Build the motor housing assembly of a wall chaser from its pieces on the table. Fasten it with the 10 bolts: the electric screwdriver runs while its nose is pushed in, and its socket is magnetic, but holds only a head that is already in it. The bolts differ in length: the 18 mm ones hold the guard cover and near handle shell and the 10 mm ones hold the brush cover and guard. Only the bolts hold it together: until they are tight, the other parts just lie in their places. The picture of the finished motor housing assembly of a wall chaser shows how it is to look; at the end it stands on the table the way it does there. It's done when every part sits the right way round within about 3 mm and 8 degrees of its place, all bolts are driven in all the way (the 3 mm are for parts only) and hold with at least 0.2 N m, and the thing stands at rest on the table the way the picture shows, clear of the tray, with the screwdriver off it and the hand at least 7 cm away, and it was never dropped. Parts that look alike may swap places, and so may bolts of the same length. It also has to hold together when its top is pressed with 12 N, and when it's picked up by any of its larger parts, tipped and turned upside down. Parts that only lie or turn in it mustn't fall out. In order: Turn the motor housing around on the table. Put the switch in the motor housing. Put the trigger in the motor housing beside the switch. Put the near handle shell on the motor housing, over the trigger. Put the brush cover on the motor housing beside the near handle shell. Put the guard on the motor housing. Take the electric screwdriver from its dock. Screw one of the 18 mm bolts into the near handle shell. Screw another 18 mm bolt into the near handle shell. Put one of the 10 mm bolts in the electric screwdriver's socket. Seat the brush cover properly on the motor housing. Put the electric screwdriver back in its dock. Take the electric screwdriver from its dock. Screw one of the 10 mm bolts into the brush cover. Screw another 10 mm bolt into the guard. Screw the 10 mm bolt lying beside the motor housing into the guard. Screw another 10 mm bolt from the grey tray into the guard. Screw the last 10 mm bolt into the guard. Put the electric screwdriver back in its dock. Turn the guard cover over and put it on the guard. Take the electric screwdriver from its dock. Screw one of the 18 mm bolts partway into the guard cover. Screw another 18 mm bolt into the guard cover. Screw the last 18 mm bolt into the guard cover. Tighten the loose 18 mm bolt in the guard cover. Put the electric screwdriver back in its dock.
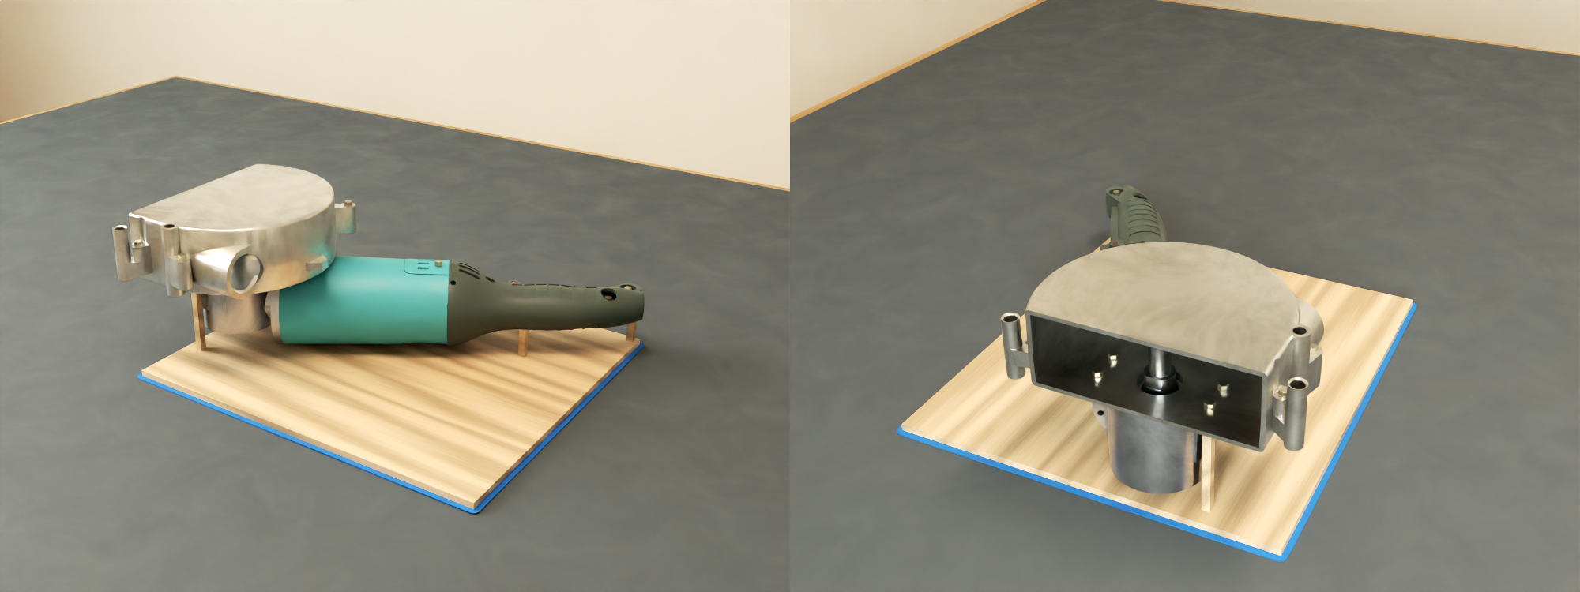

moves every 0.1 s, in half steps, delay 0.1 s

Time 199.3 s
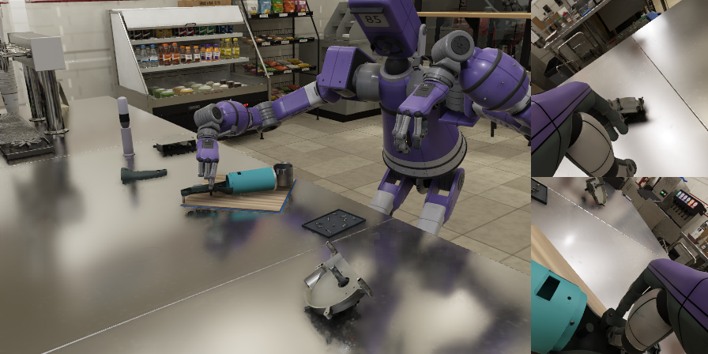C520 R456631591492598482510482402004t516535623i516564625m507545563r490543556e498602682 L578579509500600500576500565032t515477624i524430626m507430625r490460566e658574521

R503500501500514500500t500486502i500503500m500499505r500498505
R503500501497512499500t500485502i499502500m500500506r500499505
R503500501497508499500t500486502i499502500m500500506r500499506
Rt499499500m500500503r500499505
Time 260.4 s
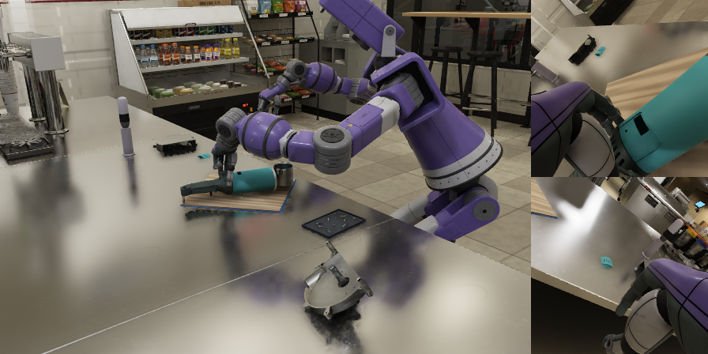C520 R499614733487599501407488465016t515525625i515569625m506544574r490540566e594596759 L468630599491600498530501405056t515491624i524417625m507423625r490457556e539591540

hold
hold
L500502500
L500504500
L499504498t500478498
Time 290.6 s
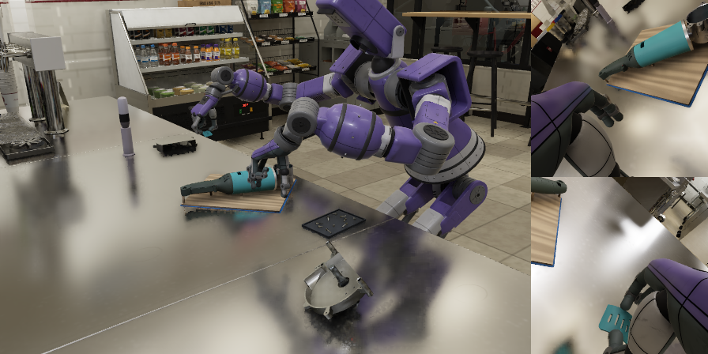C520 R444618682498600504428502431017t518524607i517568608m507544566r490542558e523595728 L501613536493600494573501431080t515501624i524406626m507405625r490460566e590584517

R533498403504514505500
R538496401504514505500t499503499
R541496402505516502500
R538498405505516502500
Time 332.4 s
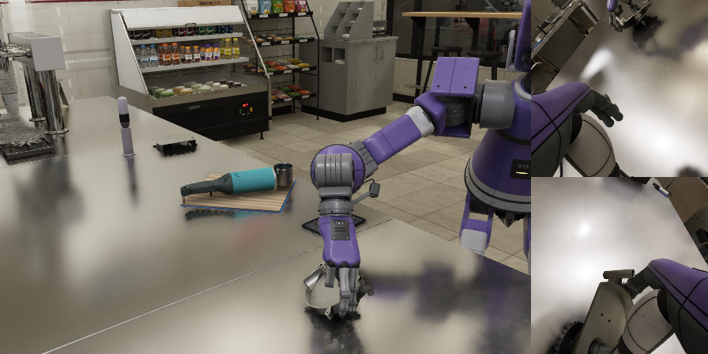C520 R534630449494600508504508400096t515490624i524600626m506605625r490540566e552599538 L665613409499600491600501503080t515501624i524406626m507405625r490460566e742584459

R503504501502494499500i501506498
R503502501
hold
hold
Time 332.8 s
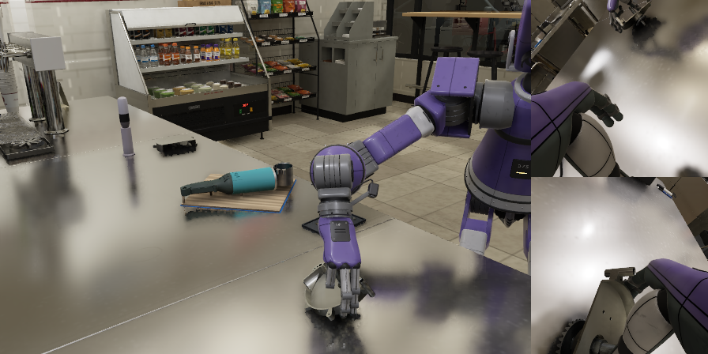C520 R534631449494599509506509401096t515490624i524605624m506605625r490540566e552599537 L665613409499600491600501503080t515501624i524406626m507405625r490460566e742584459

Rt500503501i500498501m500499500
Rt500507501i500492501m500495500
hold
Rt500504500i500494500m500495500
Rt500503500i500495500m500495500
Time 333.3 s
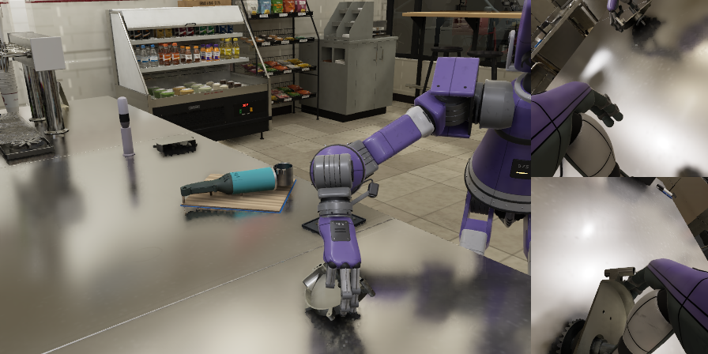C520 R534631449494599509506509401089t515496625i524598625m506600625r490540566e552599538 L665613409499600491600501503080t515501624i524406626m507405625r490460566e742584459

Rt500503500i500494500m500495500
Rt500504500i500500501m500495500
Rt500499500i500502500m500495500
Rt500502500i500497500m500499500
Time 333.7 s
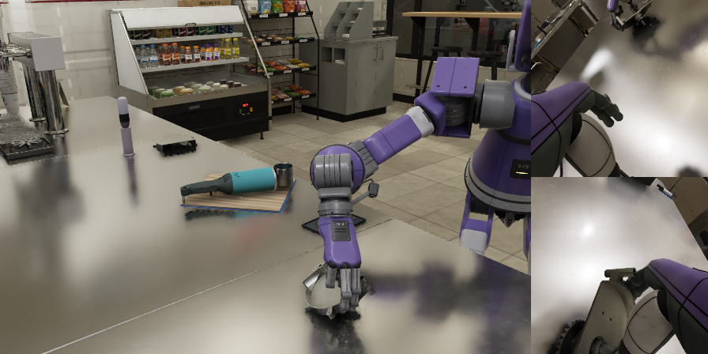C520 R534631449494599509506509401082t515499625i524596626m506595625r490540566e552599538 L665613409499600491600501503080t515501624i524406626m507405625r490460566e742584459

Rt501520501i499487501m500491500r500500498
Rt502539497i499480500m500483498r500500497
Rt503548494i498477500m500477497r500500497
Rr500500497
Rt504546493i498476499m500476497r500500497
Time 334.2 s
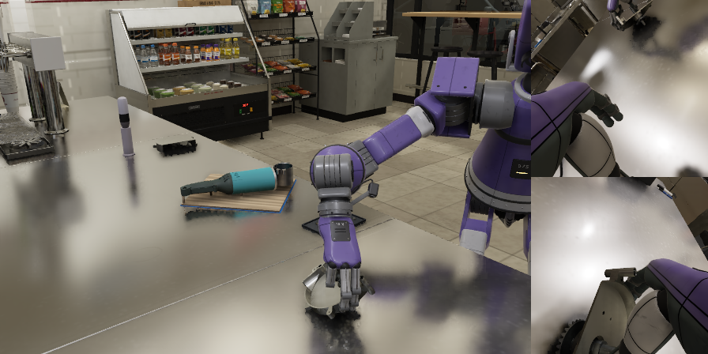C520 R534631450494599509506509401076t514501625i524592626m506593625r490540563e552599538 L665613409499600491600501503080t515501624i524406626m507405625r490460566e742584459

Rr500500497
Rr500500497
Rr500501497
hold
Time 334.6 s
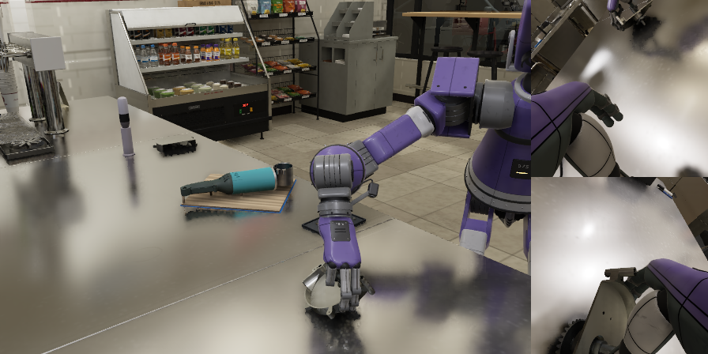C520 R534631450494599509506509401076t514502625i525592626m506593625r490540559e552599538 L665613409499600491600501503080t515501624i524406626m507405625r490460566e742584459

Rr500501498
Ri497476499r500501498
hold
Rr500502499
Rt505546493
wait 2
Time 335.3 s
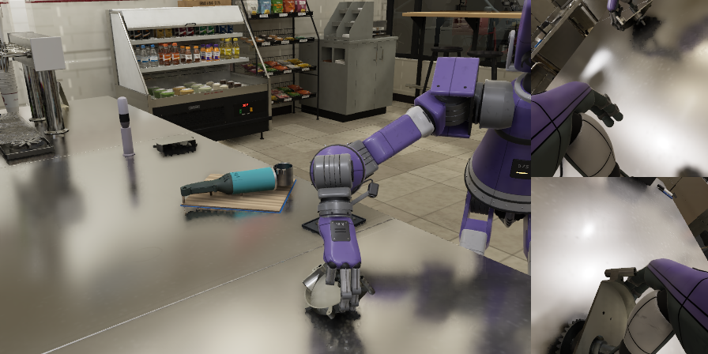C520 R534631450494599509507509401076t515502625i524592626m506593625r490544556e552599538 L665613409499600491600501503080t515501624i524406626m507405625r490460566e742584459

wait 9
Rt506546493
hold
hold
hold
hold
hold
hold
hold
Ri497476499
hold
hold
hold
hold
hold
R502494499
R500486500
R500474500
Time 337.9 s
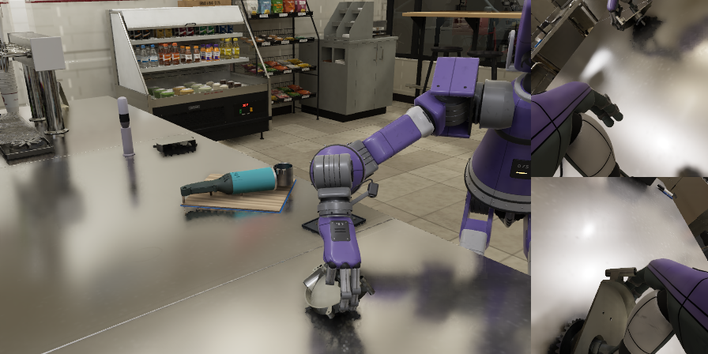C520 R534631449494599509507509401076t517502625i524593626m506593625r490544556e552599537 L665613409499600491600501503080t515501624i524406626m507405625r490460566e742584459

R500462500t501546493m500477497
R500454500
R500456500
R500468500
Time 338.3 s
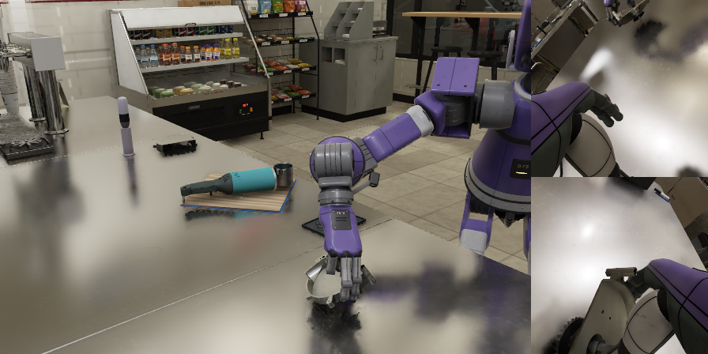C520 R534624449494599508506509401076t517502625i524593626m505593625r490544556e552596537 L665613409499600491600501503080t515501624i524406626m507405625r490460566e742584459

hold
Rt501546493m501477497
hold
R500496500
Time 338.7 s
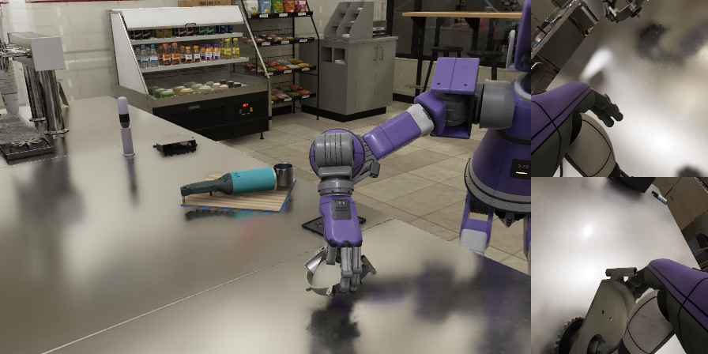C520 R534620449494599508506509401076t517502625i524593626m505593625r490544556e551595536 L665613409499600491600501503080t515501624i524406626m507405625r490460566e742584459

Rt501546493
hold
hold
hold
hold
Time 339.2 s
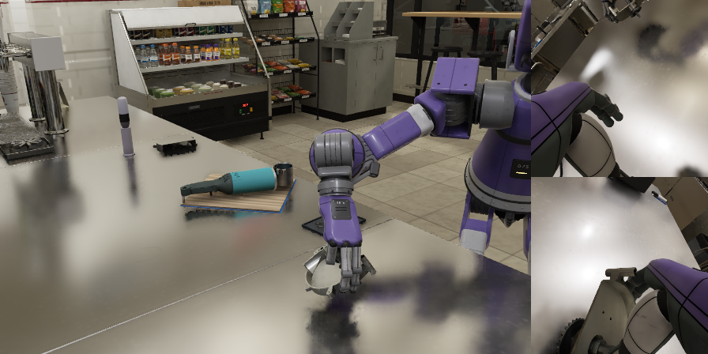C520 R534620449494599508506509401076t516502625i524593626m506593625r490544556e551595536 L665613409499600491600501503080t515501624i524406626m507405625r490460566e742584459

hold
Rt501546493
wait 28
Rt503545493
hold
hold
hold
hold
hold
Ri497475499
hold
hold
hold
hold
hold
hold
hold
hold
hold
hold
hold
hold
hold
hold
hold
hold
hold
L503484508500488500500
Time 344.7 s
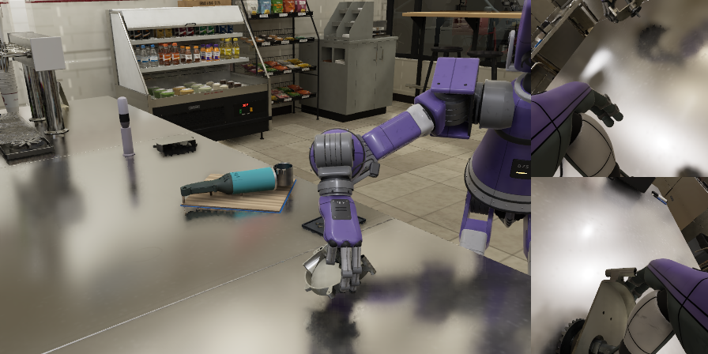C520 R534620449494599508506509401076t515502625i524592626m506593625r490544556e551595536 L665613409499600491600501503080t515501624i524406626m507405625r490460566e742584459

L506466517503474501500
L510446526503460503500
L512432534505448502500
R500498500503500501500 L512424538505440502500
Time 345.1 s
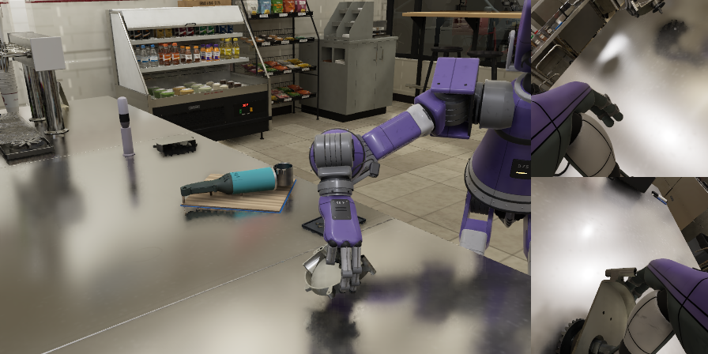C520 R534620449494599508506509401076t515502625i524592626m506593625r490544556e551595536 L667604414500600493597502526080t515501624i524406626m507405625r490460566e746582461

L513424540506438504500
L515424541508438504500
L516426543508438504500
L513438536505448502500
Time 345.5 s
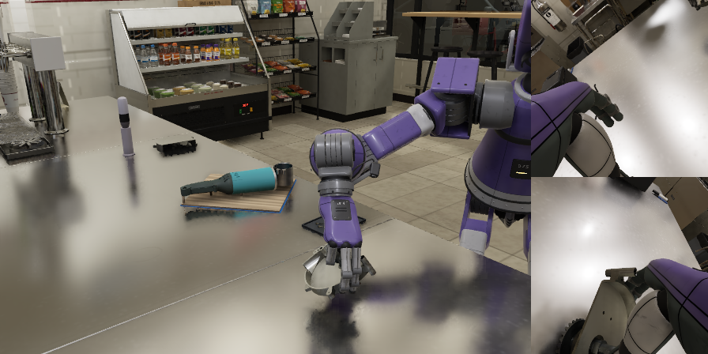C520 R534620449494599509506509401076t515502625i524592626m506593625r490544556e551594536 L670588423500600498575501566080t515501624i524406626m507405625r490460566e751575463

L508454523504462501500e491472493
L504474511503478501500
hold
hold
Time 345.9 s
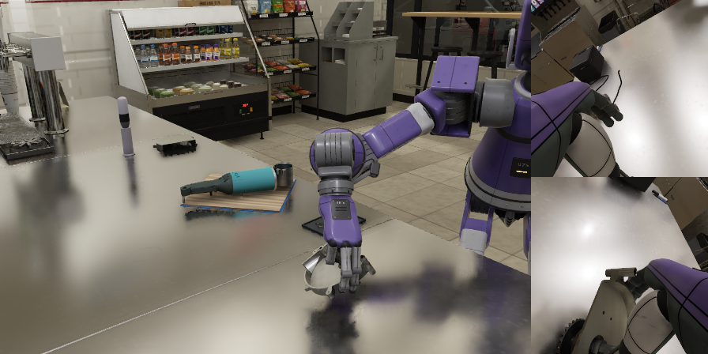C520 R534620449494599509506509401076t515502625i524592626m506593625r490544556e551594536 L671579427499600500556501583080t515501624i524406626m507405625r490460566e749569462

hold
hold
Re506514493
Re511522490
R502490499e509512490
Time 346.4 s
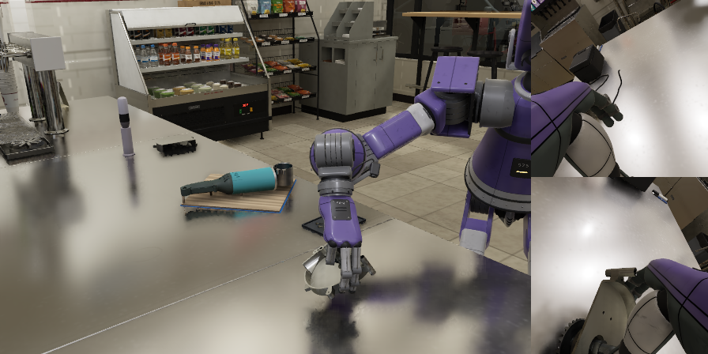C520 R534621449494599509506509401076t515502625i524592626m506593625r490544556e552596535 L671579427499600500556500583080t515501624i524406626m507405625r490460566e749570461

R498476501
R501458502
R497432503
R496416512e488456496
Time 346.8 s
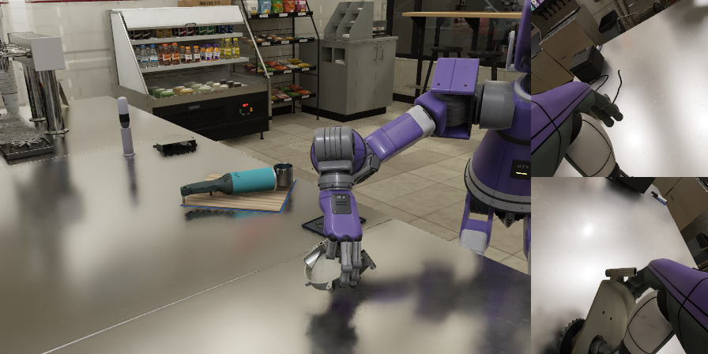C520 R534616449494599509506509401076t515502625i524592626m506593625r490544556e553595533 L671579427499600500556500583080t515501624i524406626m507405625r490460566e749570461

R495412532501502504500
R491424557502506506500
R488450579503508508500
R489470593506508511500
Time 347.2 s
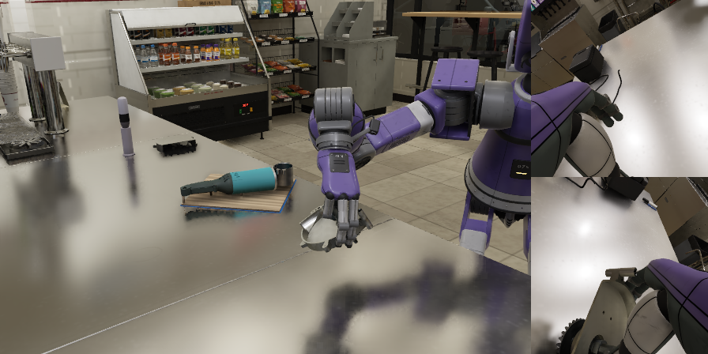C520 R532599456491599509504509401076t515502625i524593626m506593625r490544556e549587536 L671579427499600500556500583080t515501624i524406626m507405625r490460566e749570461

R488476602506508511500
R487480603504510511500t502545493
R484482602503510509500
R485482605505510509500
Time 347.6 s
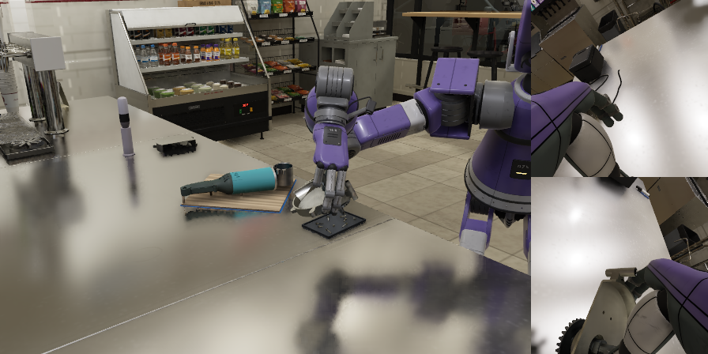C520 R529593477483598512496511401076t515502625i524593626m506593625r490544556e544588553 L671579427499600500556500583080t515501624i524406626m507405625r490460566e749570461

R486480612506510511500
R489484604505508509500
R489488593505508509500e509472599
R490490583505508507500e515500569
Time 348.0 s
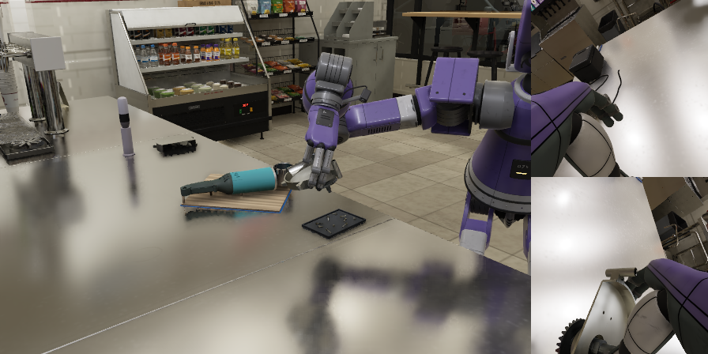C520 R525589503476596515488513402076t515502625i524593626m506593625r490544556e543581581 L671579427499600500556500583080t515501624i524406626m507405625r490460566e749569461

R484492585505508509500 L502500499
R479496595505508509500e521548539
R481496605506510511500e525546544
R488494607506510511500e529536549
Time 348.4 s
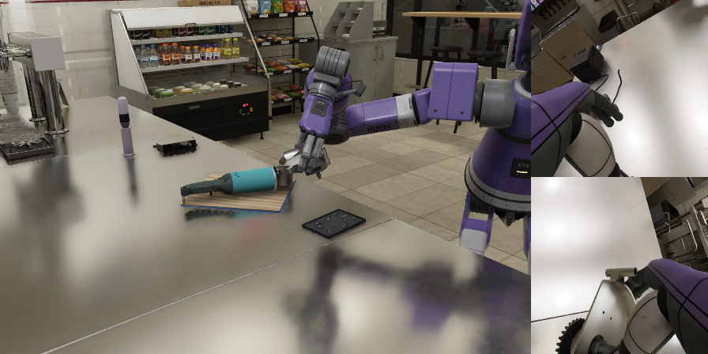C520 R521588522470594518481513403076t515502625i524593626m506593625r490544556e547591590 L672579427499600500556500583080t515501624i524406626m507405625r490460566e749570461

R487496605506510511500e532530552
R482502607506510511500e535528555
R478506604506510511500e540524558
R480508603506512511500e545520560
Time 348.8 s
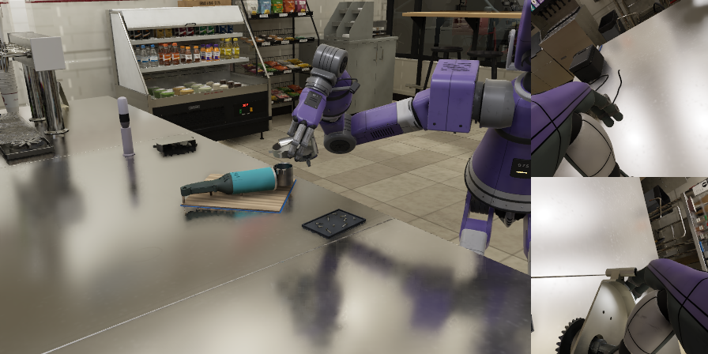C520 R518588542464591522474513404076t515502625i524593626m506593625r490544556e553596599 L672579427499600500556500583080t515501624i524406626m507405625r490460566e749569461

R484514602506512511500t501545493e552518566 L500500500
R484522602506510511500e562516571
R481522601507510512500e569508573
R480518603507510512500e570506564
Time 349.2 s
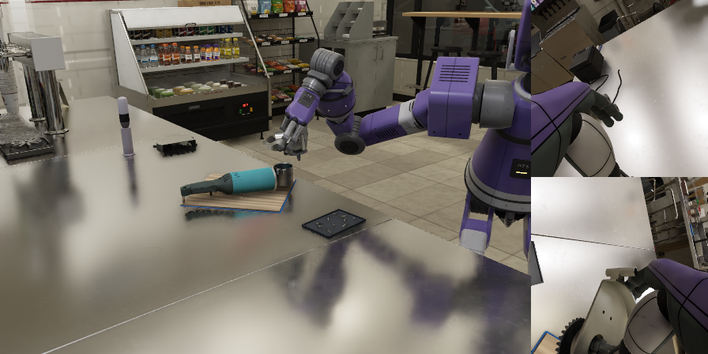C520 R514591564459587527466512407076t515502625i524593626m506593625r490544556e565601613 L672579427499600500556500583080t515501624i524406626m507405625r490460566e749569461

R481516601506510511500m501476497
R481514601506510511500
R482514602504510511500
R485516605504510511500i498475499
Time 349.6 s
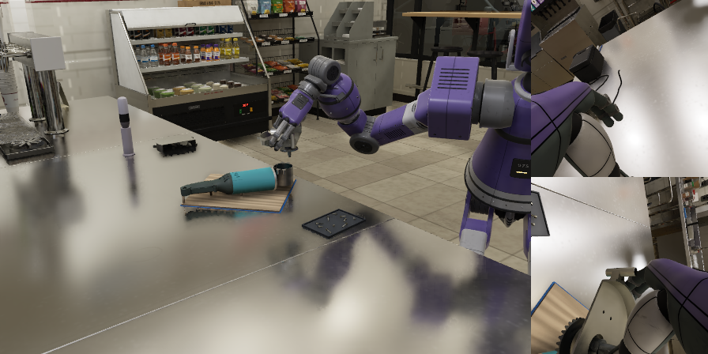C520 R508595590453582533457512410075t515502625i524593626m506593625r490544556e581606623 L671579427499600500556500583080t515501624i524406626m507405625r490460566e749569461

R490538578505508507500
R492562543504504505500
R495558517
R499538503
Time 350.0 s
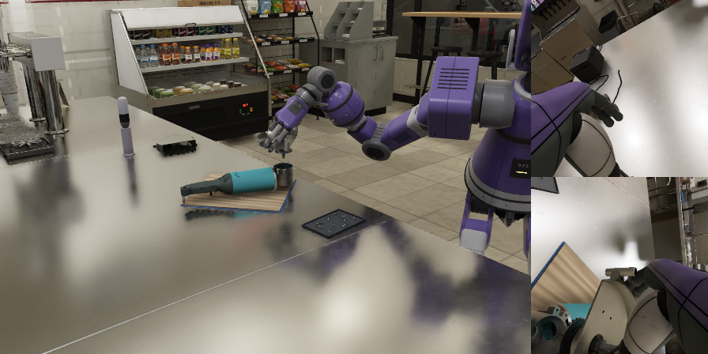C520 R506604604450579536453511413075t515502625i524592626m507593625r490544556e589612624 L672579427499600500556500583080t515501624i524406626m507405625r490460566e749569461

R501520497
R501506497
R501500497
R501500497
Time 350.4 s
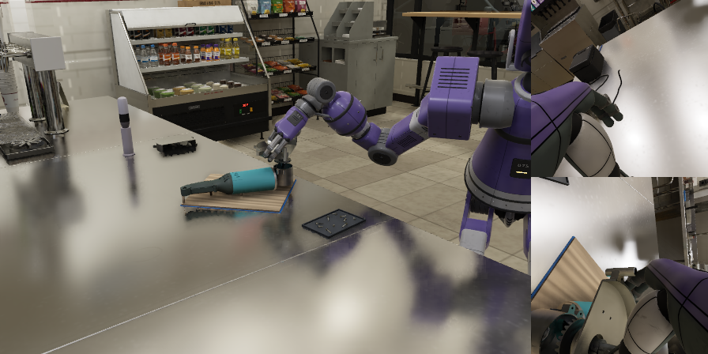C520 R506610605450578537452511413075t515502625i524592626m507593625r490544556e592615623 L671579427499600500556500583080t515501624i524406626m507405625r490460566e749569461

R502500499
hold
R502498499
Rt502544493
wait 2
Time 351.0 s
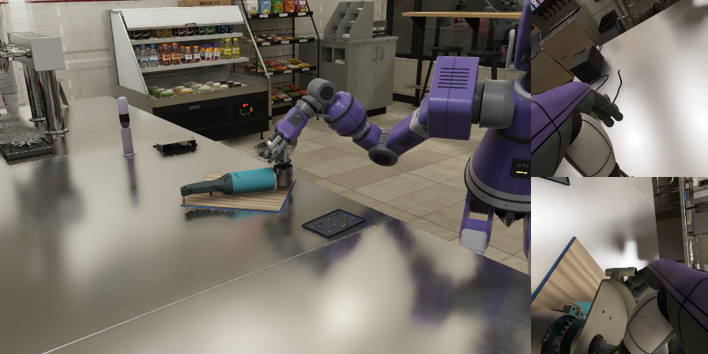C520 R506610605450578537452511413075t515503625i524592626m507593625r490544556e593615623 L671579427499600500556500583080t515501624i524406626m507405625r490460566e749569461

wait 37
Rt502544493
hold
hold
hold
hold
hold
hold
hold
hold
hold
R502500499
R503506501
R503508503t501544493
R503508503503500501500
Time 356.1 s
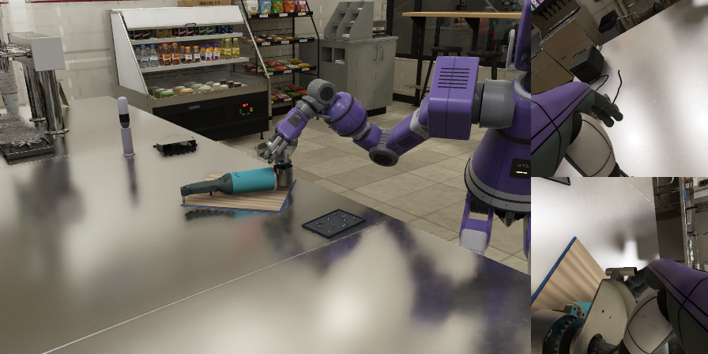C520 R506611605450578537452511413075t516503625i524592626m507593625r490544556e594615623 L671579427499600500556500583080t515501624i524406626m507405625r490460566e749569461

R503508501
R501508497
R501508497
R500508500
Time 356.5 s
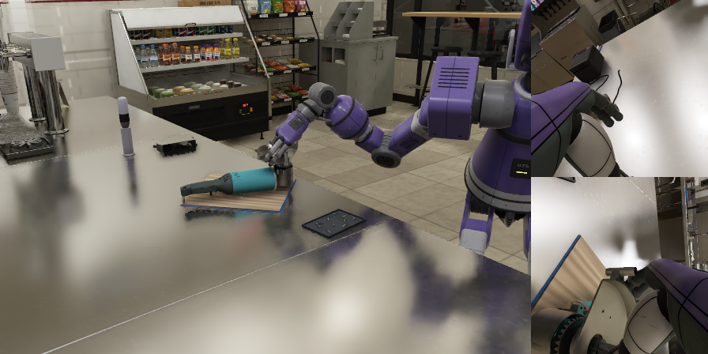C520 R506613605450578537452511413075t516503625i524592626m507593625r490544556e595616623 L671579427499600500556500583080t515501624i524406626m507405625r490460566e749569461

R500510500
R502510499
R502508499
R501508497
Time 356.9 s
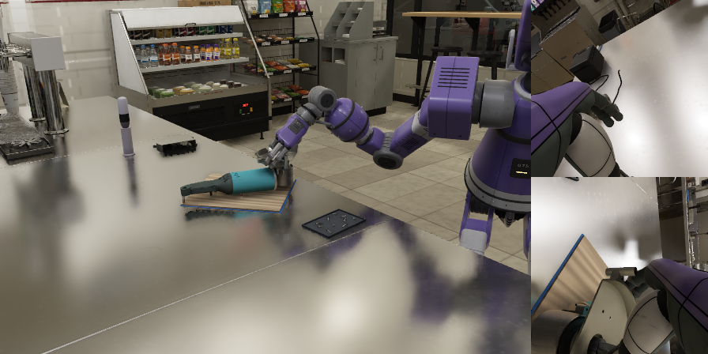C520 R506616605450578537452511413075t516503625i524592626m507593625r490544556e596618622 L671579427499600500556500583080t515501624i524406626m507405625r490460566e749569461

R501510497t500544493
R502508499
R502508499
R502508499
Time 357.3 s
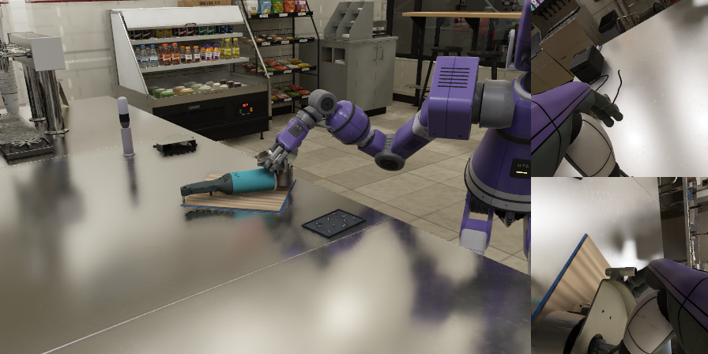C520 R506618605449578537452511413075t516503625i524592626m507593625r490544556e597619622 L671579427499600500556500583080t515501624i524406626m507405625r490460566e749569461

R502508499
hold
Rt502544493
Ri497474499
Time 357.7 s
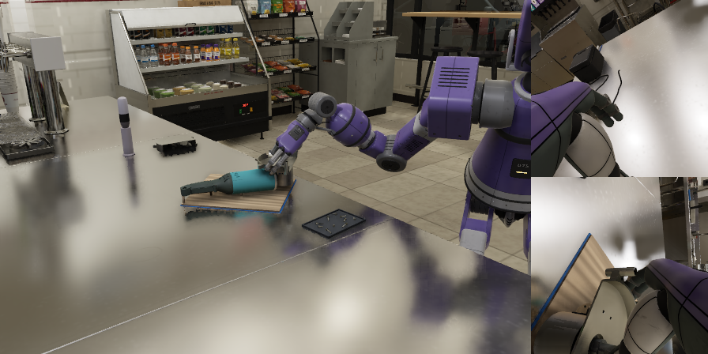C520 R506620605450578537452511413075t515503625i524592626m507593625r490544556e598619622 L671579427499600500556500583080t515501624i524406626m507405625r490460566e749569461

hold
hold
hold
hold
hold
hold
hold
hold
hold
hold
hold
hold
hold
hold
hold
hold
Rt503544493
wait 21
R500500500499500498500
hold
R502500499i496474499
R502500499
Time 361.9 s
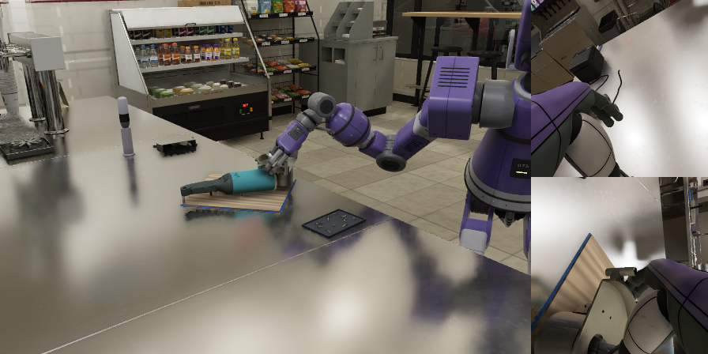C520 R506620605450578537453511413075t516503625i524592626m507593625r490544556e598619622 L671579427499600500556500583080t515501624i524406626m507405625r490460566e749569461

R502502499
hold
R502502499t502544493
hold
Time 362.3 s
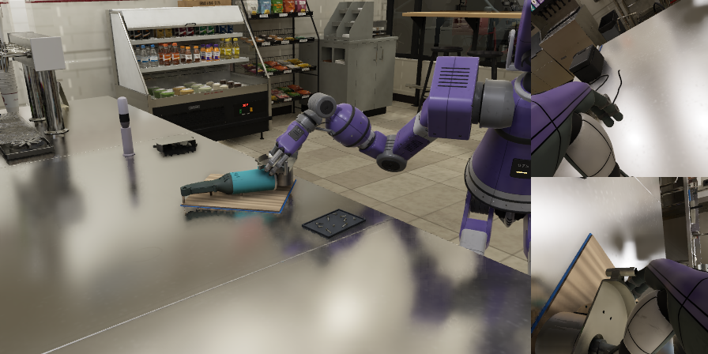C520 R506621605450578537453511413075t515503625i523593626m506593625r490544556e598619621 L672579427499600500556500583080t515501624i524406626m507405625r490460566e749569461

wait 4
Rt504544493
hold
R500502500500500500500t503540494i498477499m500478497
Rt501518500i499490501m500490500
Rt500499500i500501500m500500501
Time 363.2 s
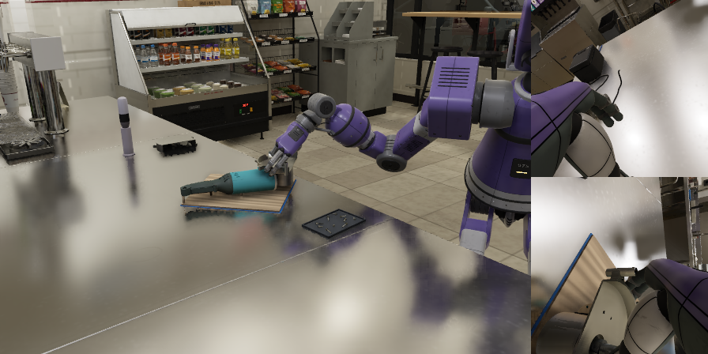C520 R506621605450579536453511413076t515502624i524593626m506593625r490544556e598619621 L672579427499600500556500583080t515501624i524406626m507405625r490460566e749569461

Rm500501500
Rt500499500i500501500m500502500
Rt500499500i500502500
Rt500498500i500503500m500503500
Rt501491499i500506500m500509499r500498504
Rt501489499i500507500m500510500r500497506
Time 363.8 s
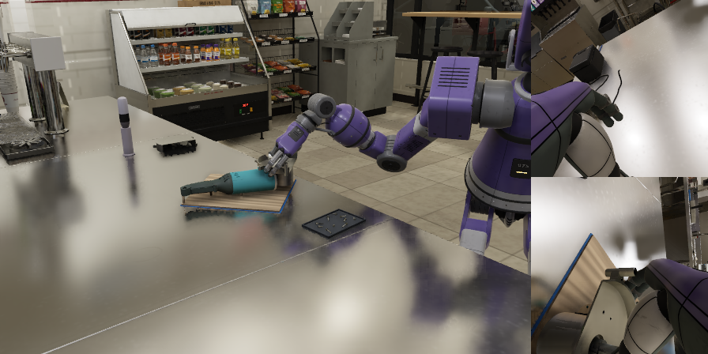C520 R506621605450579537453511413085t514498624i524598625m506597626r490543556e598619621 L672579427499600500556500583080t515501624i524406626m507405625r490460566e749569461

Ri500507499m500507500r500497507
Rr500499506
Ri500502499r500500504
Ri500502499
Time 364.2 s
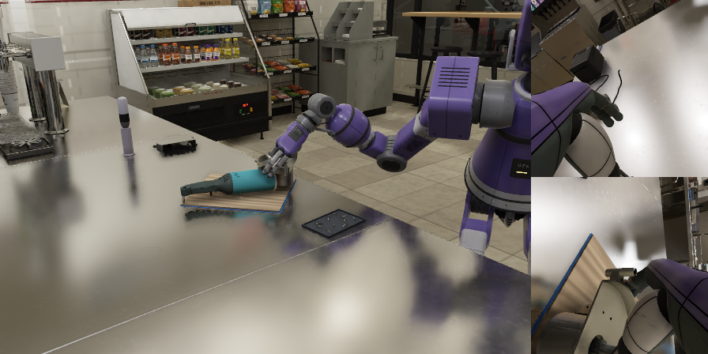C520 R506621605450579537453511413096t515488623i524605624m506606626r490540563e598619621 L672579427499600500556500583080t515501624i524406626m507405625r490460566e749569461

Rr500500501
Ri500501500
hold
Ri500499501
Ri500498501
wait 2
Ri500499500
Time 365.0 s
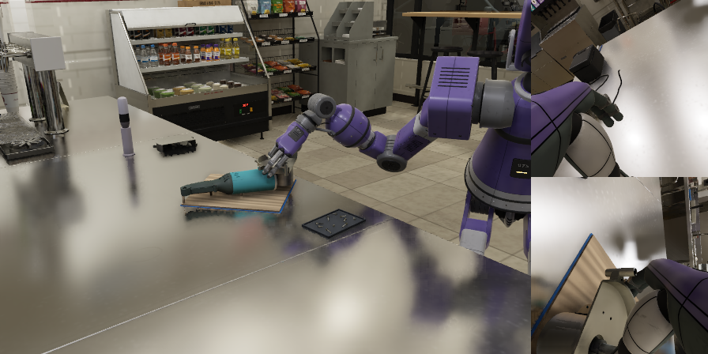C520 R506621605450579537453511413096t515488623i524606624m506606626r490540566e598619621 L672579427499600500556500583080t515501624i524406626m507405625r490460566e749569461

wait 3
Ri501504499
Ri501505498
hold
Ri501504498
hold
Ri500505498
hold
Ri500505498
hold
Ri500502499
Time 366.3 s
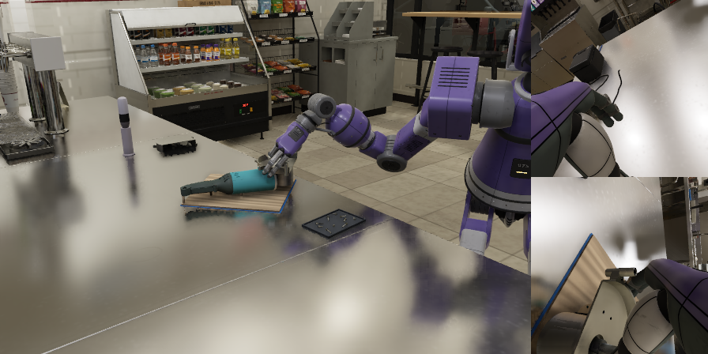C520 R506621605450579537453511413096t515488623i524605625m506606626r490540566e598619621 L672579427499600500556500583080t515501624i524406626m507405625r490460566e749569461

Ri500501500
Ri500501500
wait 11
Ri501502499
hold
hold
Ri500503499
Ri500504499
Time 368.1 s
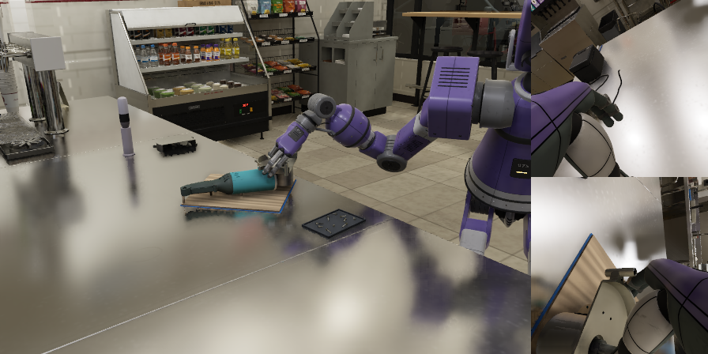C520 R506621605450579537453511413096t515488623i524604625m506606626r490540566e598619621 L672579427499600500556500583080t515501624i524406626m507405625r490460566e749569461

hold
Ri500502499
hold
Ri499500500
Ri500499501
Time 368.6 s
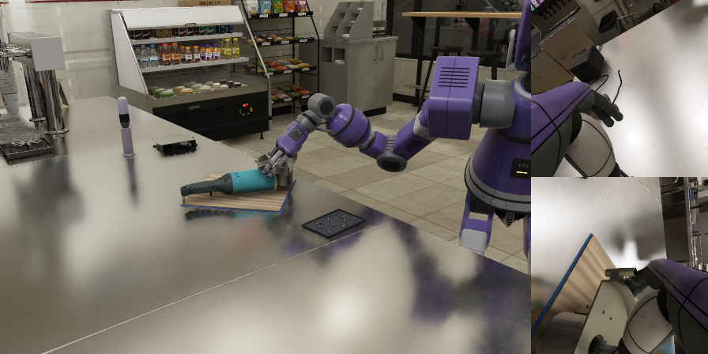C520 R506621605450579537453511413096t515488623i524608623m506606626r490540566e598619621 L672579427499600500556500583080t515501624i524406626m507405625r490460566e749569461

Ri500498501
hold
hold
Ri500499500
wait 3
